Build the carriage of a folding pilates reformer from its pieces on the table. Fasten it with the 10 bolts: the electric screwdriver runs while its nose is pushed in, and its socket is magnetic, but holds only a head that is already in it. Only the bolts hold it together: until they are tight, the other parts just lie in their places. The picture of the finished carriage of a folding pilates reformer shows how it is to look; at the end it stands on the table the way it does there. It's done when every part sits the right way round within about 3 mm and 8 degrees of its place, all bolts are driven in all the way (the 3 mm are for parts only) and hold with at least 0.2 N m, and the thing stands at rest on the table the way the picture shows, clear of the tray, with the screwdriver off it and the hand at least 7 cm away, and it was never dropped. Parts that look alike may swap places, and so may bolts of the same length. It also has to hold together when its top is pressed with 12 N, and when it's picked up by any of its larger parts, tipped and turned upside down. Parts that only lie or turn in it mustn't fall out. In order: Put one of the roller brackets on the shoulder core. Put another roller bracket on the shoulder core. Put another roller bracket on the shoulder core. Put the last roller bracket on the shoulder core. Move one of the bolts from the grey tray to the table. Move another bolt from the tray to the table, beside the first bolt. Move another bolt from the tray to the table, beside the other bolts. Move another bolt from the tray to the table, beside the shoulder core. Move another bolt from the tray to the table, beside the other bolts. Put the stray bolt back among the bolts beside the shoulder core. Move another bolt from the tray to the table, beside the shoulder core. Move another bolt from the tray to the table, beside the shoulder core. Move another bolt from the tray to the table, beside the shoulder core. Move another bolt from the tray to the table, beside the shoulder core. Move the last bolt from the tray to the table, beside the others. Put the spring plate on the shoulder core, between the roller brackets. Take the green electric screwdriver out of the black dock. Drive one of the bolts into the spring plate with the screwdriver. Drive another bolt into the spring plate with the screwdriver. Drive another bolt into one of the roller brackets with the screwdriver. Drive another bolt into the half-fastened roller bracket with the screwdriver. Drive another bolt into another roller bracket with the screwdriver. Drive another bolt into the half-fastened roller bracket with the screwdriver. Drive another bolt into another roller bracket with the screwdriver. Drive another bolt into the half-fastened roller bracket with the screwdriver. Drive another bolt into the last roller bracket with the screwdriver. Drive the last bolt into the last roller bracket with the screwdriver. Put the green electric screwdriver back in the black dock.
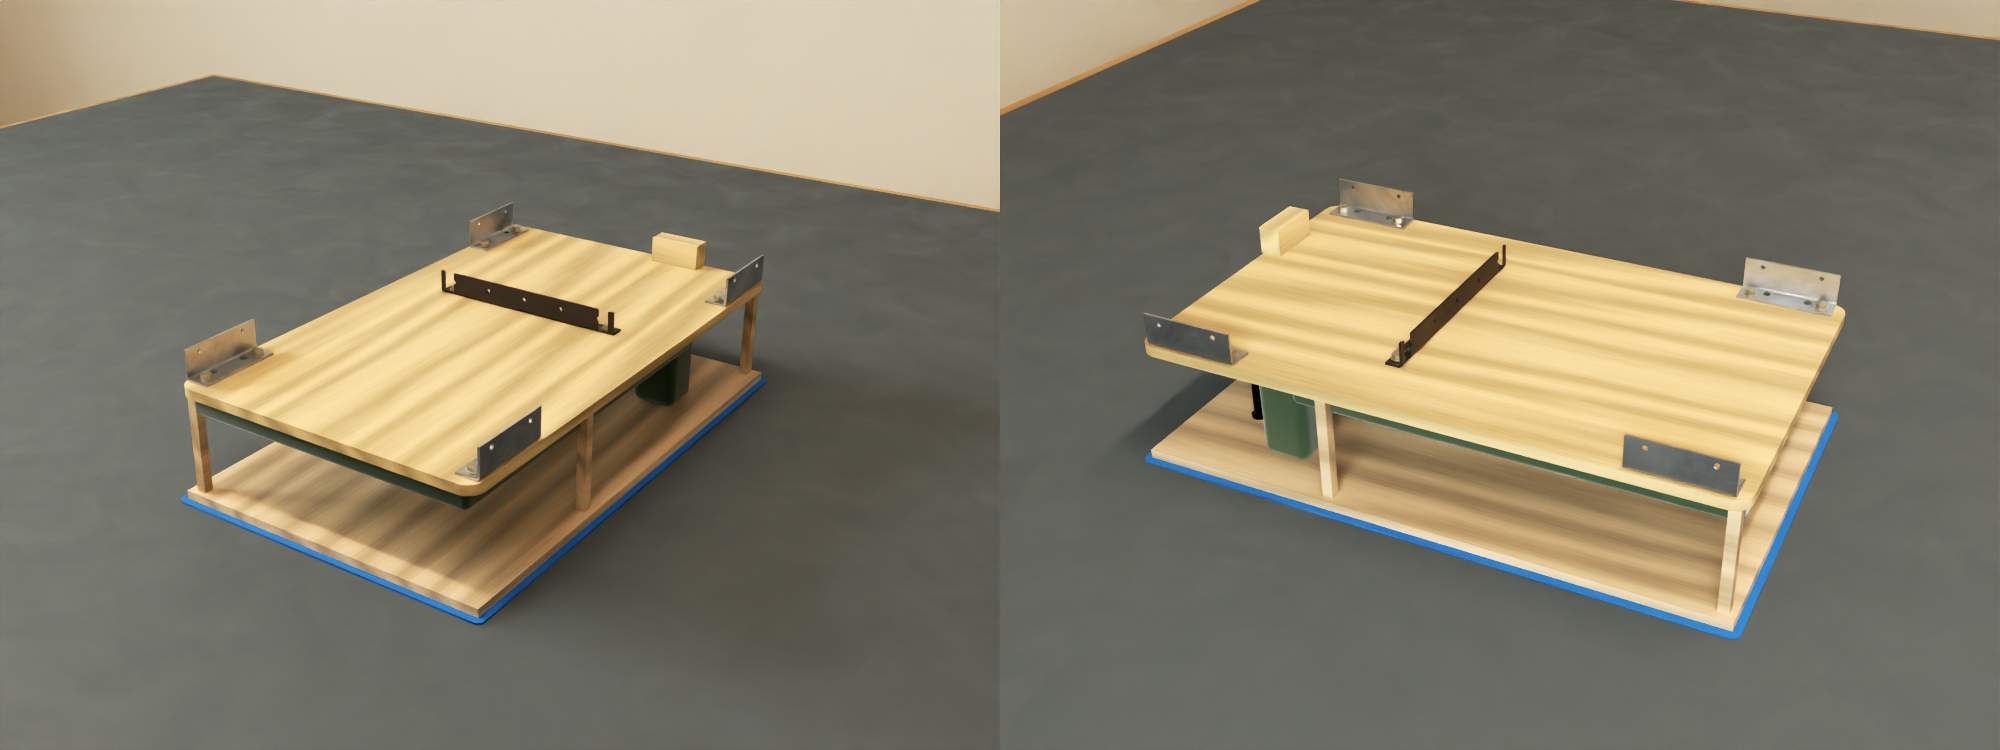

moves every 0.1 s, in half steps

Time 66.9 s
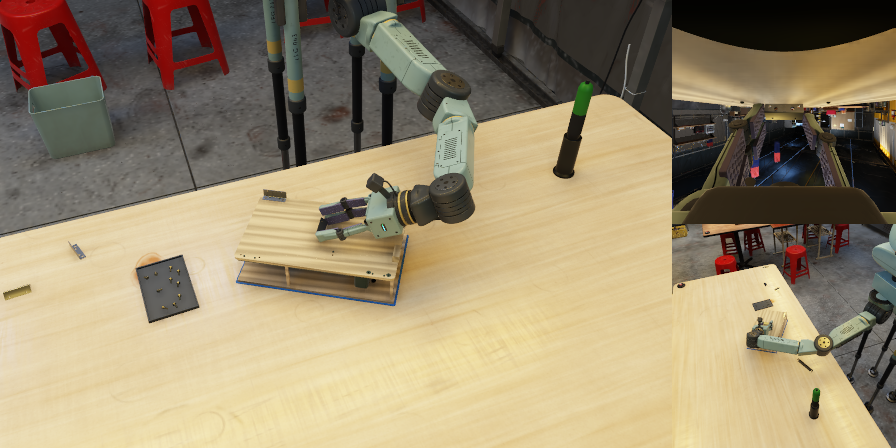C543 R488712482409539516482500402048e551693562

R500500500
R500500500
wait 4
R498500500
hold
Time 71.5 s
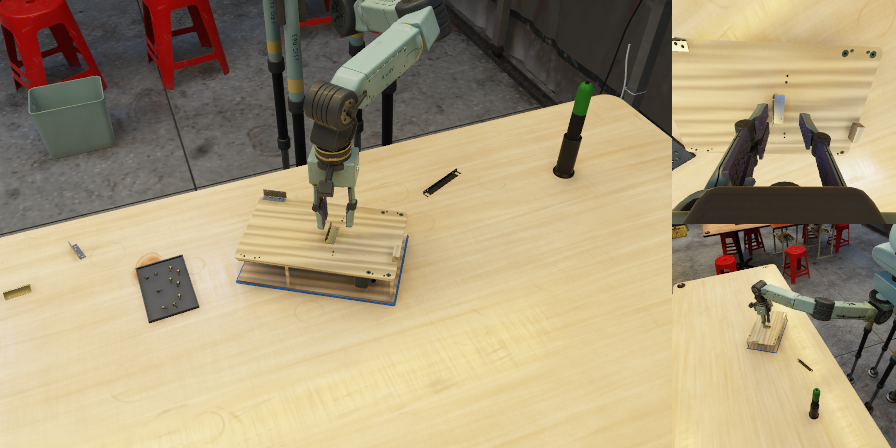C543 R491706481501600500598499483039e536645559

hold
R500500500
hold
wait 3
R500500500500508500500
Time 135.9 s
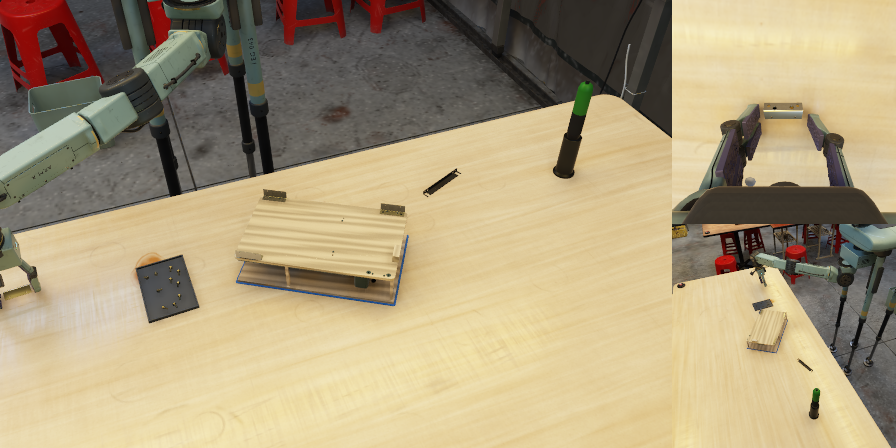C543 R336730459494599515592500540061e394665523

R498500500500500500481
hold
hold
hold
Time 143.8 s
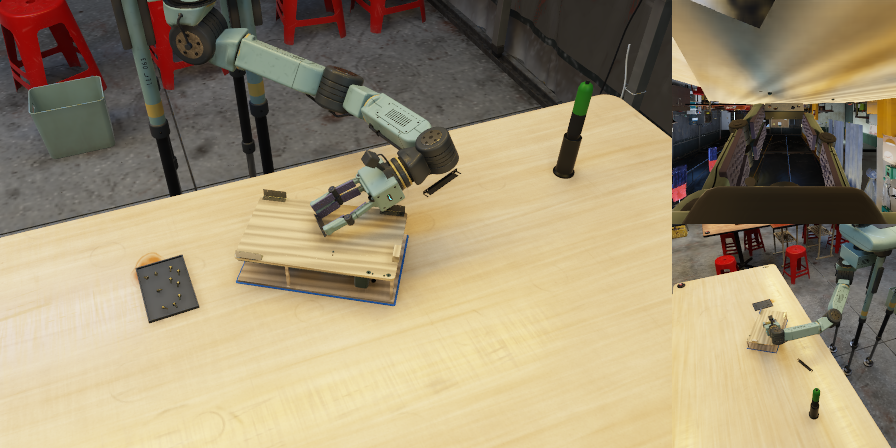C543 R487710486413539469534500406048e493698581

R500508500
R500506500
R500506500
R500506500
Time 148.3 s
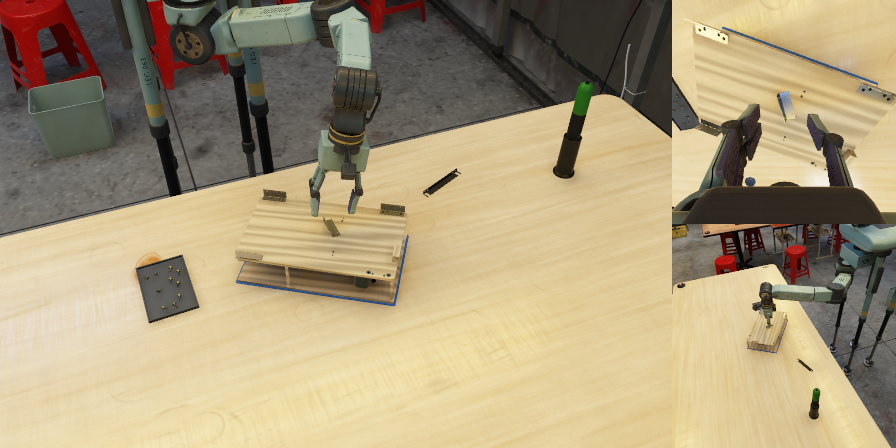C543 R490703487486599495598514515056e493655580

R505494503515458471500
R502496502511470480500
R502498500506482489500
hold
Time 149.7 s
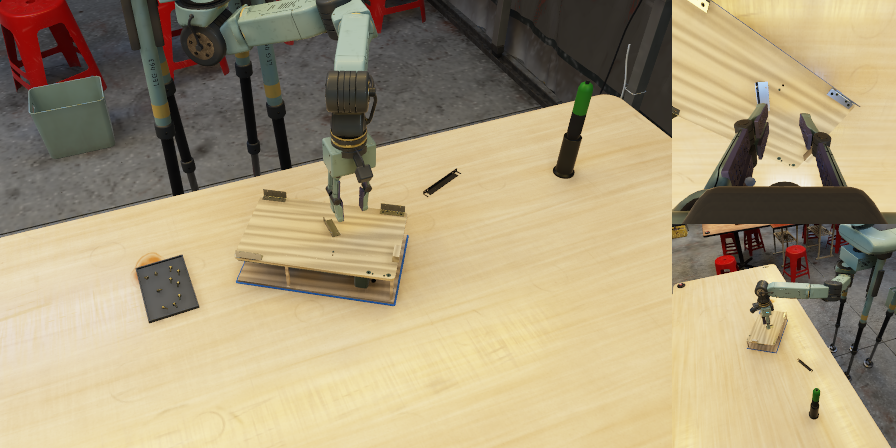C543 R500702485500600500594500534040e499648575

B524538501
B525538500
B523535500
B519530500
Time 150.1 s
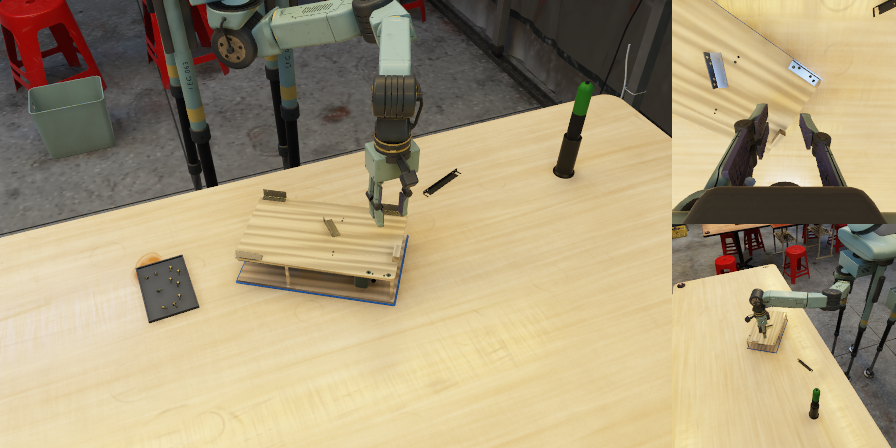C543 R519702481500600500594500534040e517648571

B515523500
B510516500
hold
hold
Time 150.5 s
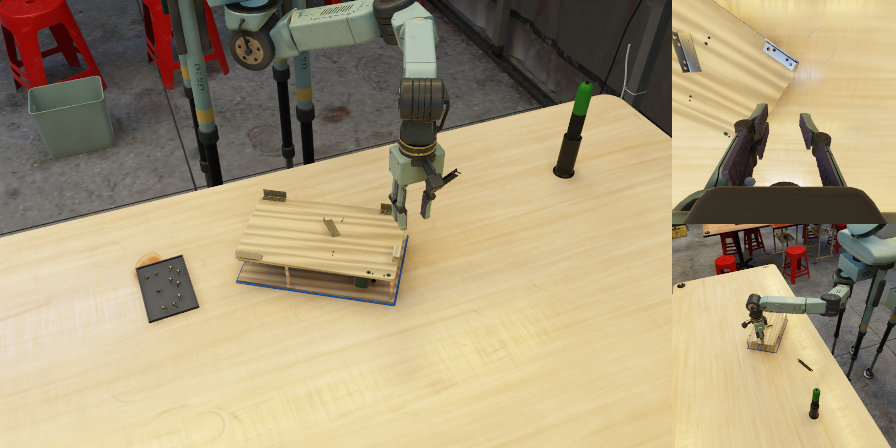C543 R527703479500600500594500534040e525648569

hold
hold
hold
hold
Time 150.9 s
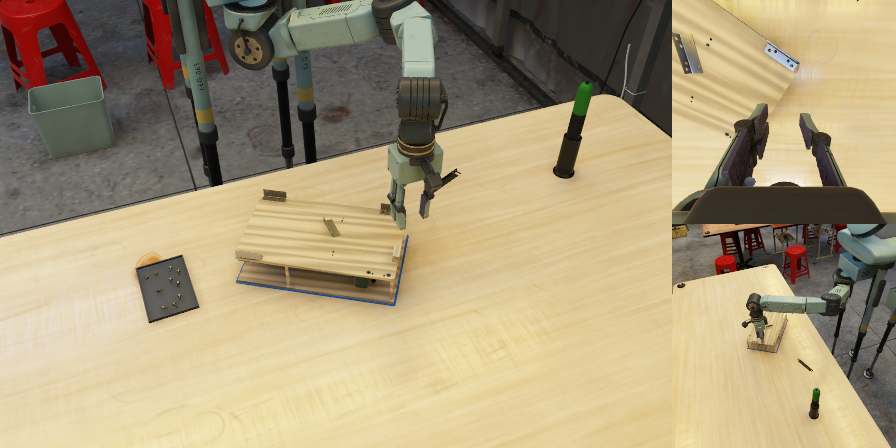C543 R527702479500600500594500534040e525648569

hold
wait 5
R498500500
R490502504
R481502505
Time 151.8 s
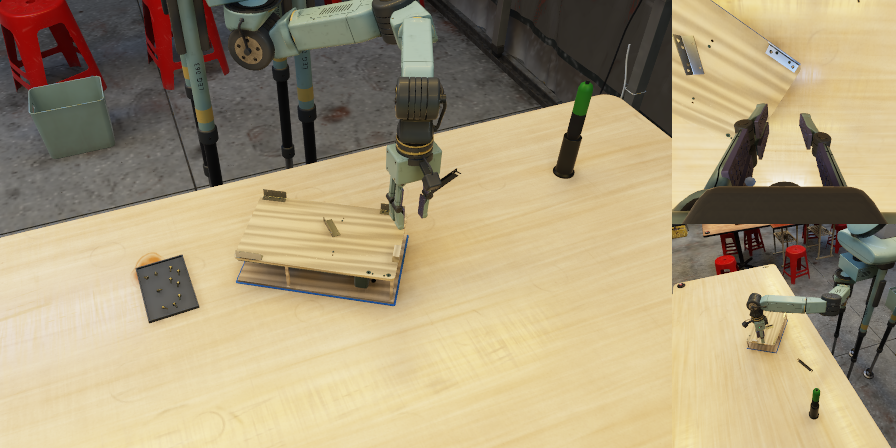C543 R526703479500600500594500534040e525648570

R461502509
R443502510
R425502515
R414502519
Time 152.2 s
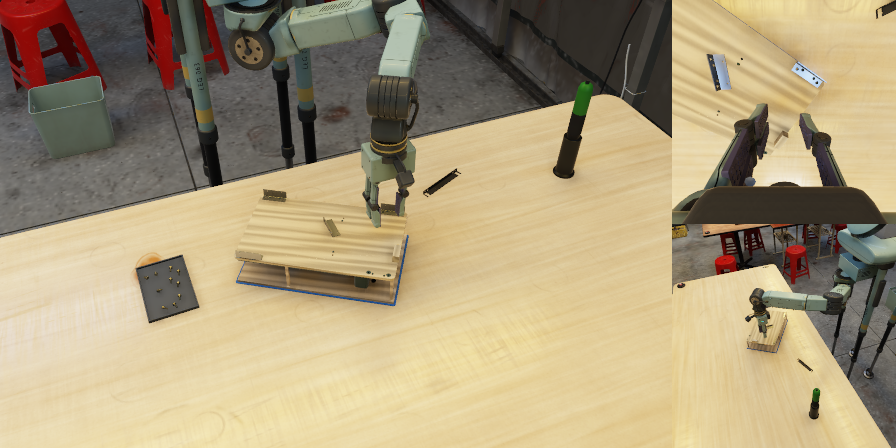C543 R513703482500600500594500534040e525646571

R404504518
R408506518e503516493
R419510516
R442514514
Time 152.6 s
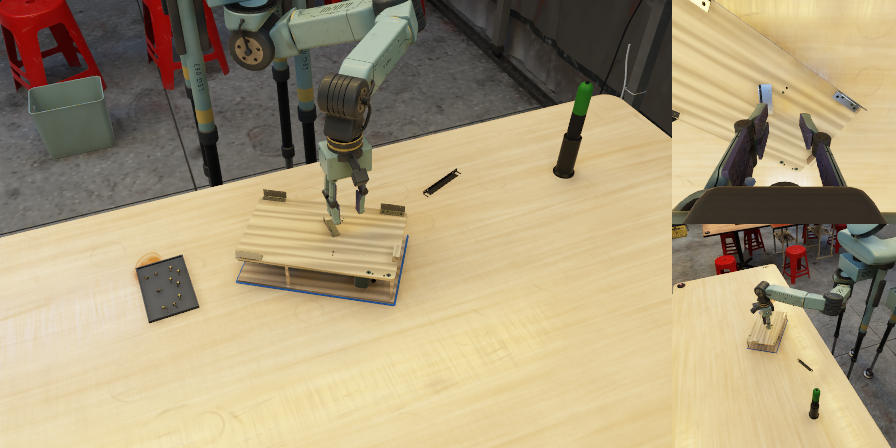C543 R495705485501600500594499534040e525647571

R463510510
R479508506
R492506503
hold
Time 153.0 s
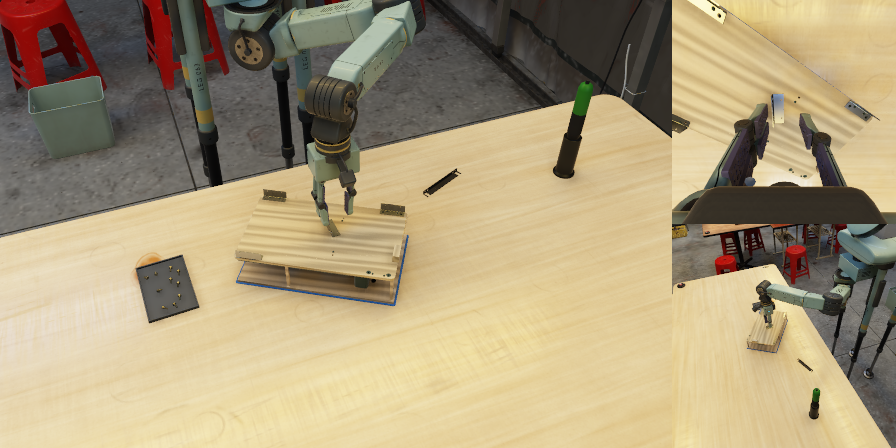C543 R491706487500600500594500534040e525647571

R500500500
hold
R500500500
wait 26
R502502500
R502506502
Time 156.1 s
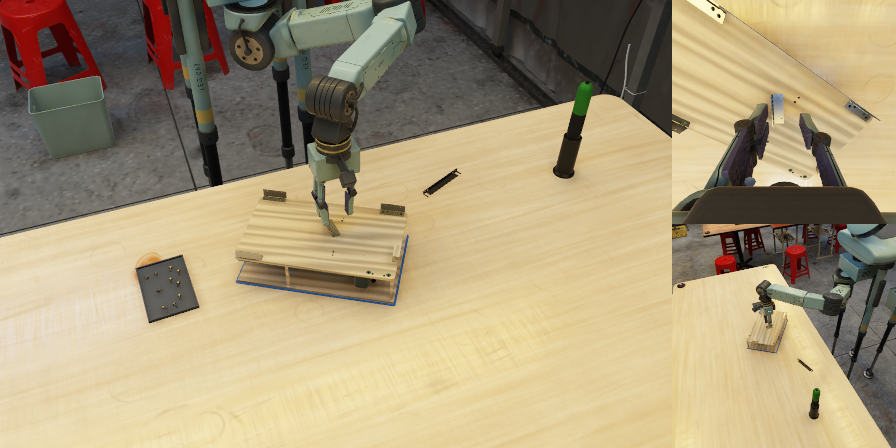C543 R491706487500600500594500534040e525647571

R507510503
R507512503500498500500
R507514503
R507514503
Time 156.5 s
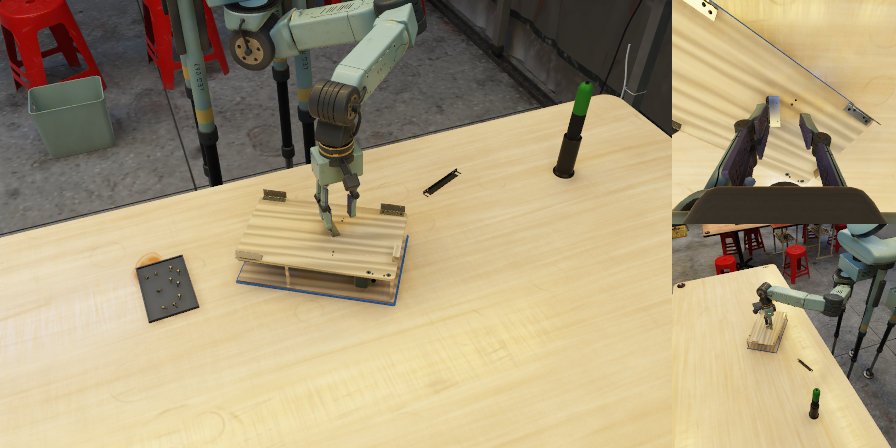C543 R492708487500600500594500535040e526648571

R507514503
R504512501
R502510500
R500506500
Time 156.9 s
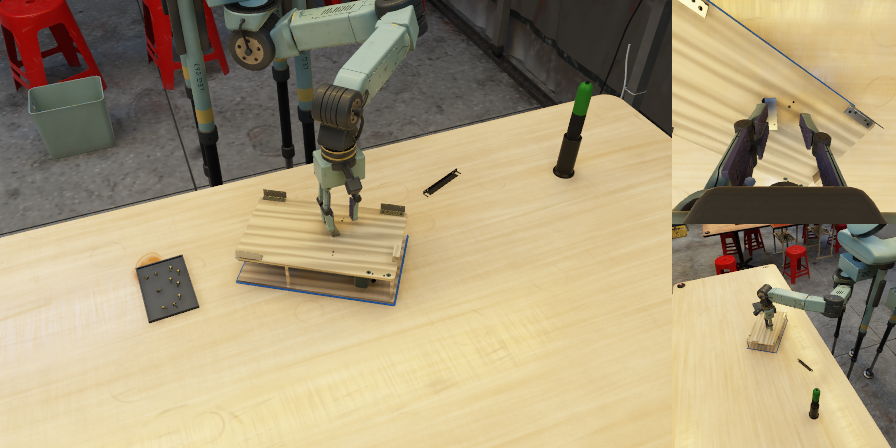C543 R493711488500600500594500535040e526649572

R498506500
R498506500
R496506499
R496506499
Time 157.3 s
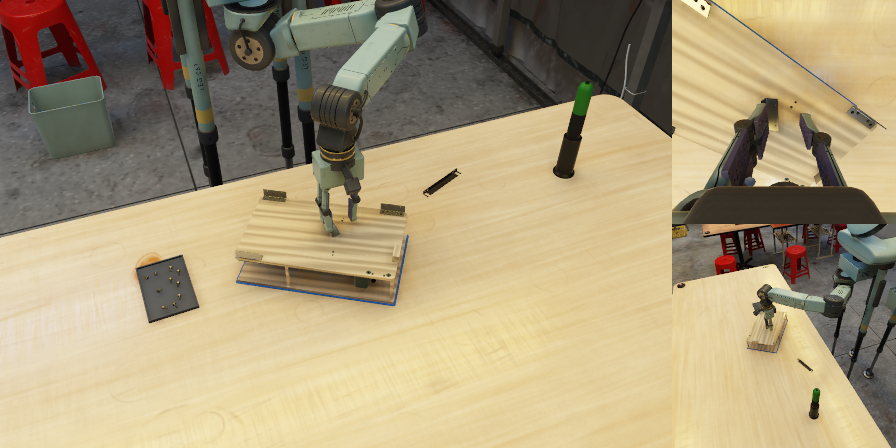C543 R493711487500600499594500535040e526650572

R494508499
R496506499
R493504497
R493502497
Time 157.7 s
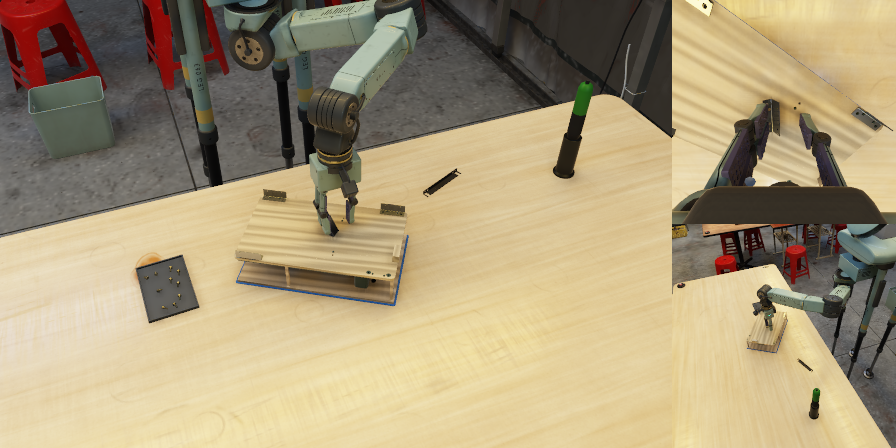C543 R491712487500600500594500535040e526650571

R496504499
R498504500
R498506498
R496506499
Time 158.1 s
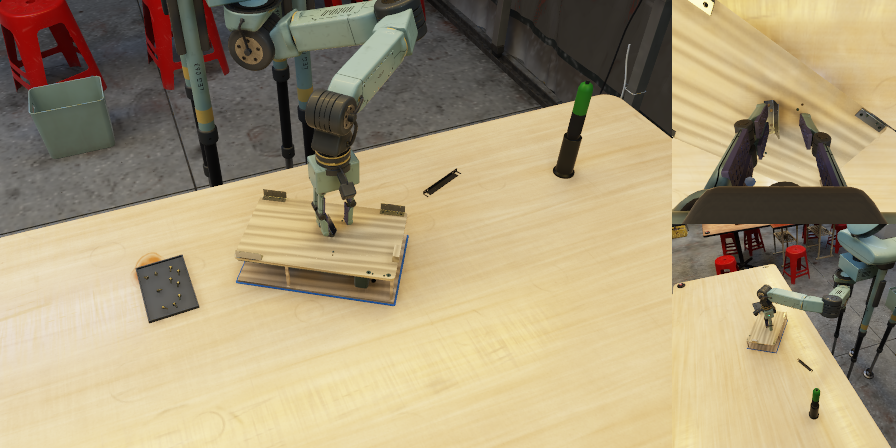C543 R491713487500600500594500535040e526650570

R498506498
R498504498
R498502498
R496498499
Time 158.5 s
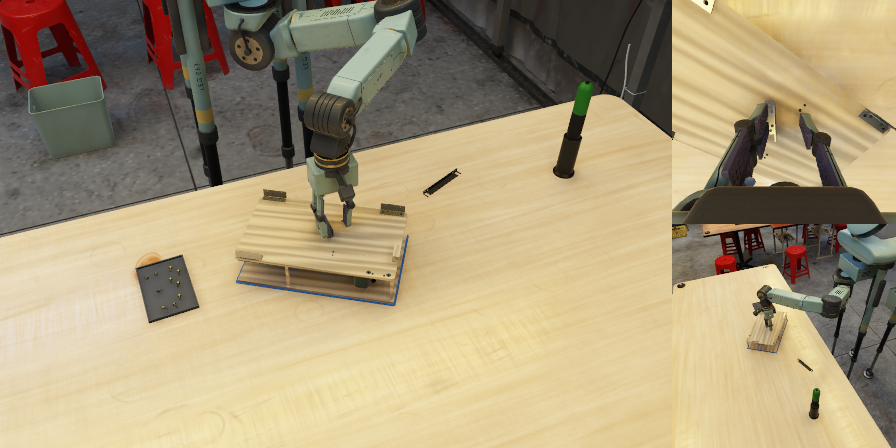C543 R490714486500600500594500535040e526651570

R494496499
R491494497
R489494496
R489494496
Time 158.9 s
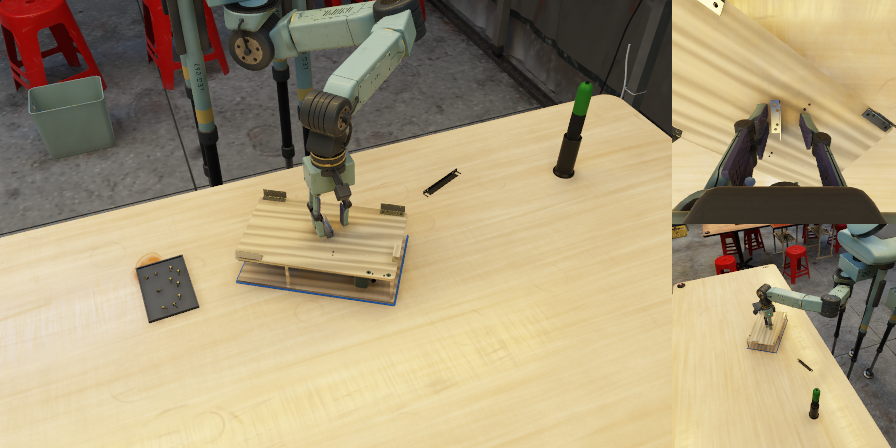C543 R489713486500600500594500535040e525650569

R491496495
R493498497
hold
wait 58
R500500500500500500484
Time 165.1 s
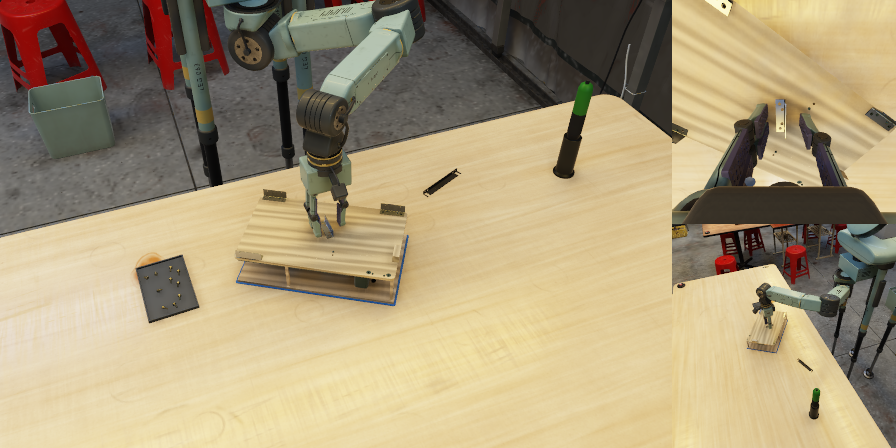C543 R487712485500600500594500535040e525650568

R502502500500502500500
R502504500500506500500
R502504500500506500500
R500504500500506500500
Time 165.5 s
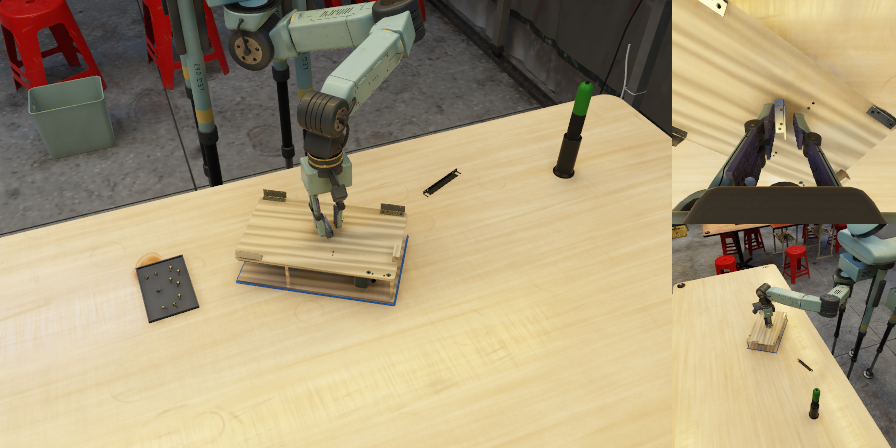C543 R488713485500600500595500532024e525650568

hold
hold
R500498500500500500476
hold
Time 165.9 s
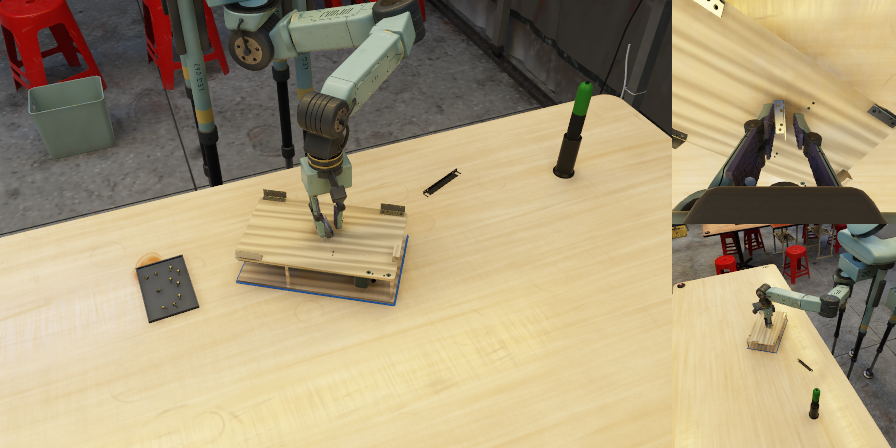C543 R487713485500600500595500531024e525650568

hold
hold
hold
hold
